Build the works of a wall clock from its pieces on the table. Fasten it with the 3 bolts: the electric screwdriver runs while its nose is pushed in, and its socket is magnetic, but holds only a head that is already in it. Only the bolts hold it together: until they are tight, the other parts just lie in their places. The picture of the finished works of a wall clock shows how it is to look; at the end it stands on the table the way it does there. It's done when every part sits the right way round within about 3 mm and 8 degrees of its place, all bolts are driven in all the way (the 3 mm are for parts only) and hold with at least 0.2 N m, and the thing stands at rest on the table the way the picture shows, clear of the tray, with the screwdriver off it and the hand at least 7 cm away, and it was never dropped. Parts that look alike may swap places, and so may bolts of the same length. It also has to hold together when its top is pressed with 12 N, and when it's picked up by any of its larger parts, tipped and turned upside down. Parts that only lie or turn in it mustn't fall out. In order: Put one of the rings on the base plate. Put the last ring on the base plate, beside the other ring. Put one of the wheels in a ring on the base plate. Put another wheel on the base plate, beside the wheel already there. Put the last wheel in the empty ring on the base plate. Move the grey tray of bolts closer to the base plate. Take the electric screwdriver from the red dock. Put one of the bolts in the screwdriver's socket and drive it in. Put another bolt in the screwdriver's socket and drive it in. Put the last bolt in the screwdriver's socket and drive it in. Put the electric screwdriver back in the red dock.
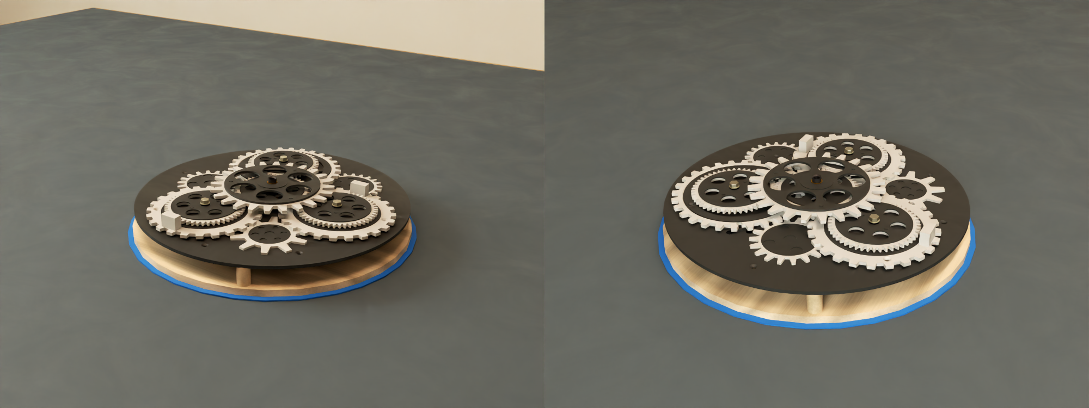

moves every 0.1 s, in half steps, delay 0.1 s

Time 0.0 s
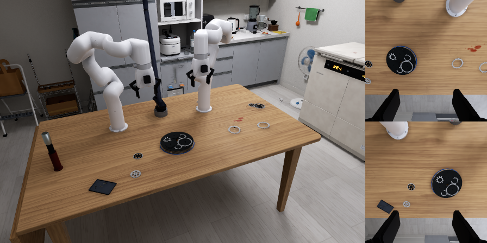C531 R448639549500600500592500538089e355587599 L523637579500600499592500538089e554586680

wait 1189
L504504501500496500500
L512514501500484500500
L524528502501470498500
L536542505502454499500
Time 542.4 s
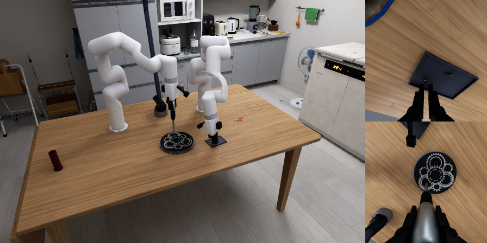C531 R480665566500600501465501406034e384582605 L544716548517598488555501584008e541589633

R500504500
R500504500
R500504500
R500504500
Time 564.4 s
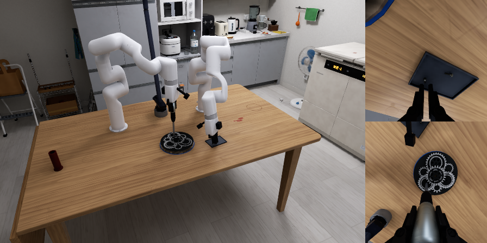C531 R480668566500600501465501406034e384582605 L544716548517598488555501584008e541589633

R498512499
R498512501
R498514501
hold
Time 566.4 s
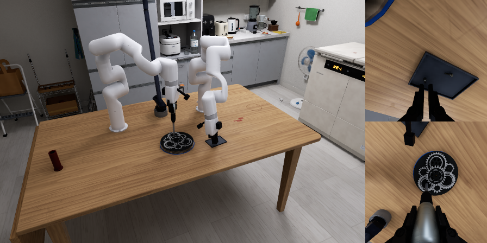C531 R481669566500600501465501406034e385582604 L544716548517598488555501584008e541589633

hold
hold
hold
hold
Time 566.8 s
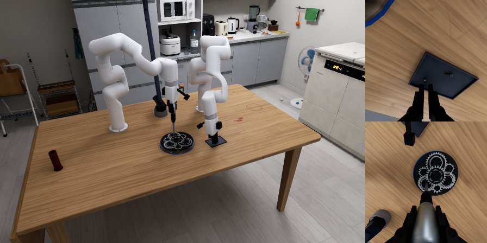C531 R481669566500600501465501406034e385582604 L544716548517598488555501584008e541589633

R498514501
R498516501
hold
hold
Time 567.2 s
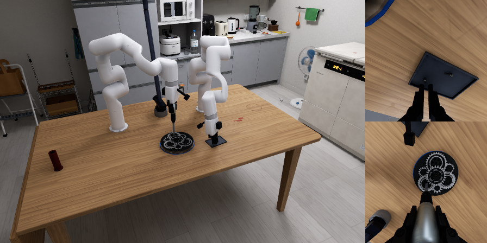C531 R481669566500600501465501406034e385582604 L544716548517598488555501584008e541589633

hold
hold
hold
hold
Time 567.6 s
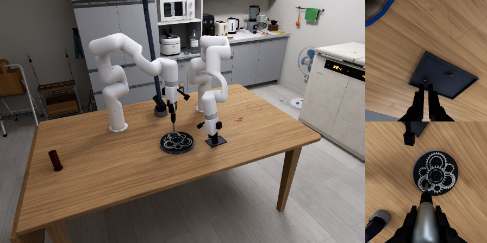C531 R481669566500600501465501406034e385582604 L544716548517598488555501584008e541589633

hold
hold
hold
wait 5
R496498499
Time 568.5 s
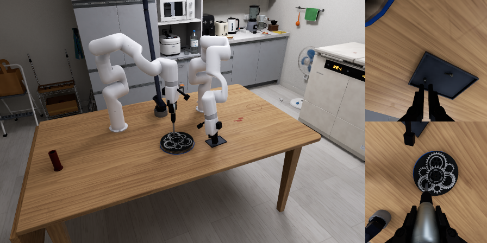C531 R481669566500600501465501406034e385582604 L544716548517598488555501584008e541589633

R496478499e494500513
R496474499
R500480500
hold
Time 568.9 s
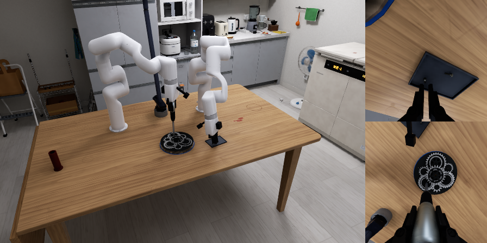C531 R480666566500600501465501406034e384582606 L544716548517598488555501584008e541589633

hold
hold
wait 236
L501502496500502500500
L500504494502504501500
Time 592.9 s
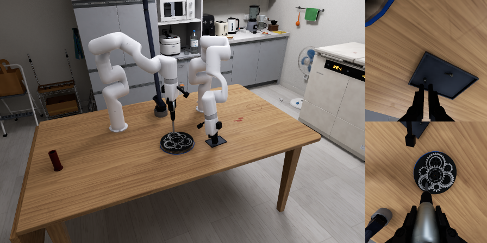C531 R480665566500600501465501406034e384582606 L544716548517598488555501584008e541589633

L501504496
L500504500
L499506502
L499506502
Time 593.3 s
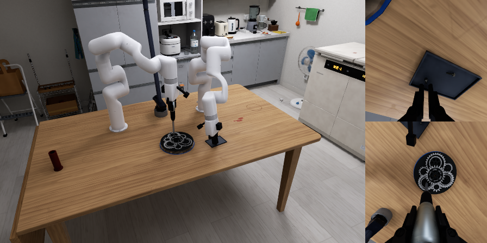C531 R480665566500600501465501406034e384582606 L544717547517598488556500583008e542590632

L500504500
L500506500
L500506500
L500506500
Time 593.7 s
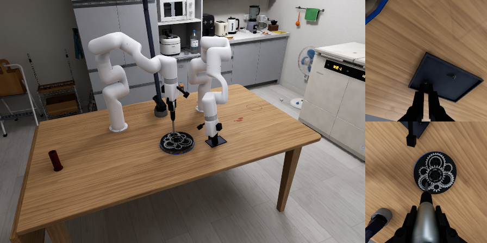C531 R480665566500600501465501406034e384582606 L544718547517598488556500583008e542590631

L501504498
L500506500
L500506500
hold
L500504500
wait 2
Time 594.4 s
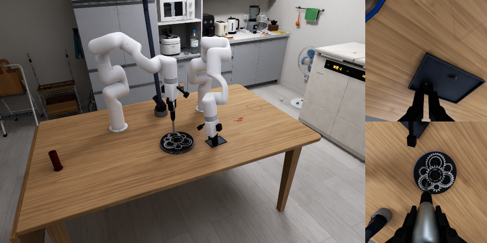C531 R480665566500600501465501406034e384582606 L544719547517598488556500583008e542591631

hold
L500502500
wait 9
Le509502498
hold
L500504500
hold
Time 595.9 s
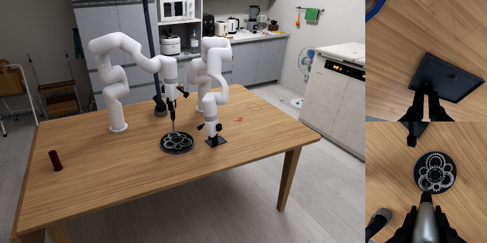C531 R480665566500600501465501406034e384582606 L544719547517598488556500583008e543591631

L500502500
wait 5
L500502500500500500492
hold
hold
hold
hold
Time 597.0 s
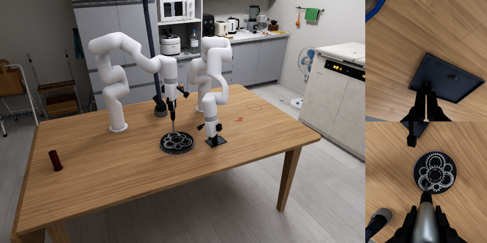C531 R480665566500600501465501406034e384582606 L544719547517598488556500583002e543591631

hold
L500502500
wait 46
L500490500
L500472500
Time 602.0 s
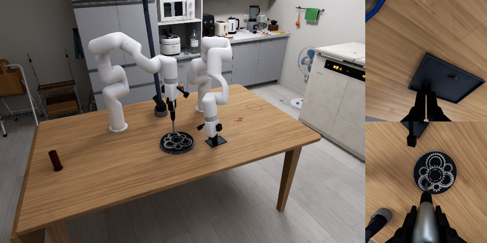C531 R480665566500600501465501406034e384582606 L544719547517598488556500583002e543591631

L496458499499498502500
L494460500504498509500
L491476502508496517500
L490488497510492523500
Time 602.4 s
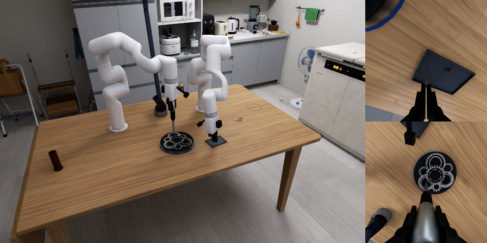C531 R480665566500600501465501406034e384582606 L544713547516598488556501583002e542588635

L484498498513490530500
L484500498512490534500
L480500497513490538500
L480500497515490539500
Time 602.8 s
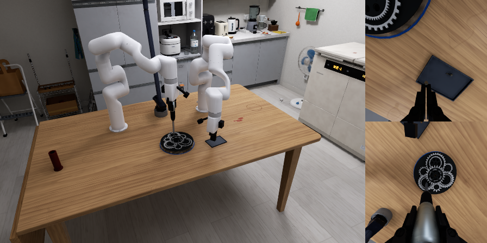C531 R480665566500600501465501406034e384582606 L541710547499600496550504586002e546589634

L481498495515488537500
L483498495513488537500
L483498495513490537500
L484500498513490537500
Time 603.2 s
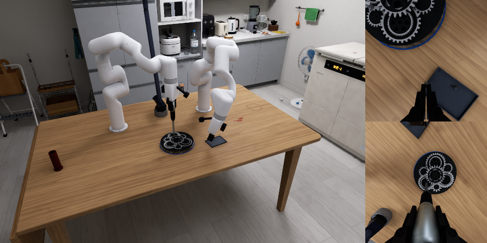C531 R480665566500600501465501406034e384582606 L537710546469595505540508591002e553593631

R502486501 L480500497515490537500
R502468499 L483500495515488537500
R517452492 L483498495515488539500
R532452481 L482500497513488537500
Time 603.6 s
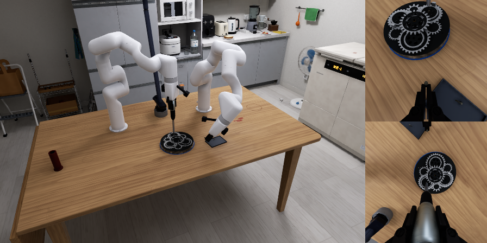C531 R481662566500600501465501406034e384582606 L533710545445583511531508595002e561599626

R556460469 L482500497513490537500
R579470459 L482498497513490537500
R593478454 L484498498514490535500
R597478453 L486498496514490535500
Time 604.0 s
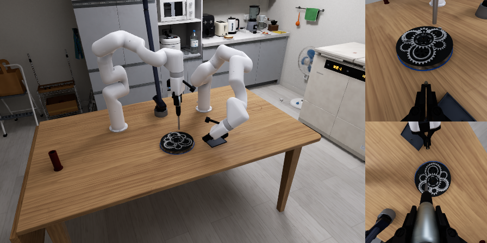C531 R491654560500600501465501406034e393583598 L529710545425564513522506597002e570606623

R595478455 L484498498511492530500
R586480456 L490500497508492525500
R572486463 L490498497506494518500
R558488470 L494500500507496514500
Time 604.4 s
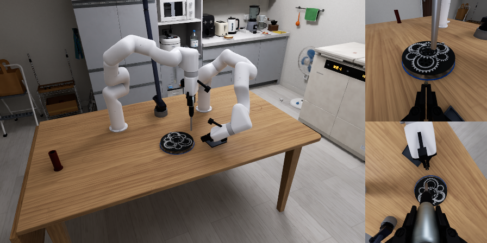C531 R510651550499600502465501406034e410590584 L526709544412546512515502599002e576614620

R538500481 L499498498
R524508488
R510510494
L500500500500500500500
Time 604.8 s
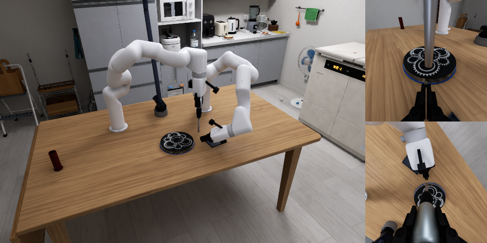C531 R519650546500600501465501406034e419596579 L525709544409540512513500599002e578617620

hold
hold
hold
hold
hold
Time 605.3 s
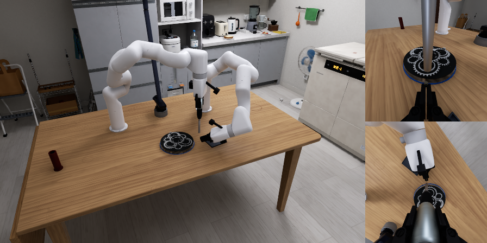C531 R520651546500600501465501406034e419596579 L525709544409540512513500599002e578617620

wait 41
R502504499
R505510497
R505516497
R505516497
R505516497
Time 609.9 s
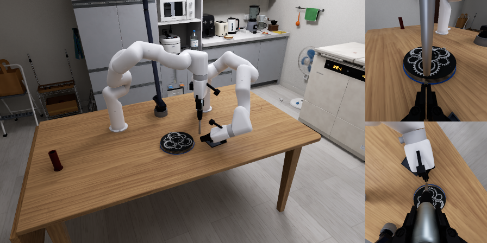C531 R520653545500600501465501406034e420597579 L525709544409540512513500599002e578617620

R504516499
R502510499
R502502501
hold
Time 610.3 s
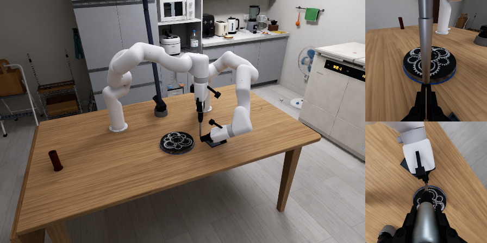C531 R521657545500600501465501406034e420597578 L525709544409540512513500599002e578617620

R500498500
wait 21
R500500500
hold
R500502500
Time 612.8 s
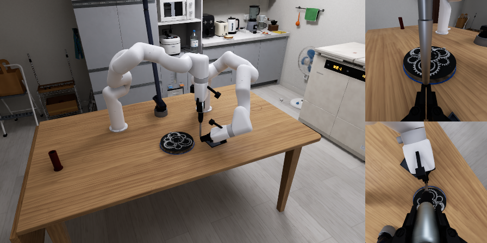C531 R521657545500600501465501406034e420597578 L525709544409540512513500599002e578617620

R500502500
hold
R500502500
R500502500
